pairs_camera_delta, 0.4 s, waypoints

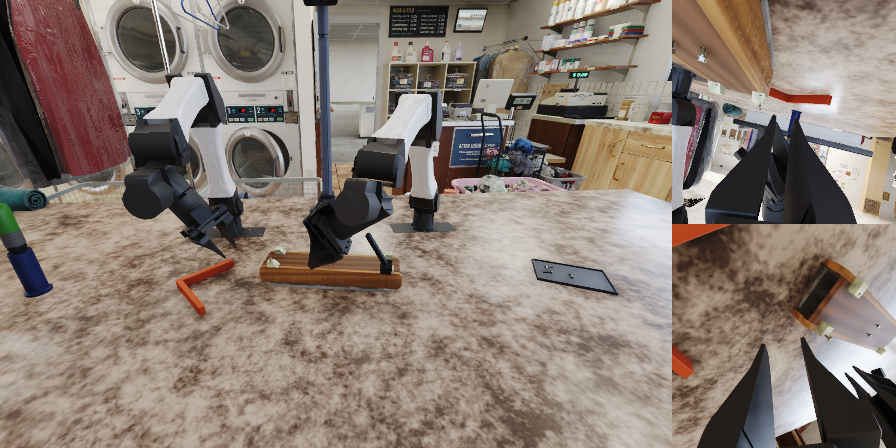R -236 55 653, 56 74 38, 62 -67 40, 28. L -43 78 610, -78 44 44, -22 46 -86, 14. Camera 1167, -1 -91 -41

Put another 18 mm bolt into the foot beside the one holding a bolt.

R: position x=+0 y=+0 z=+0 rotation rx=-0.1 ry=+0.0 rz=-0.1 grip=+1 | L: position x=+133 y=+33 z=-19 rotation rx=+5.0 ry=-9.7 rz=-21.2
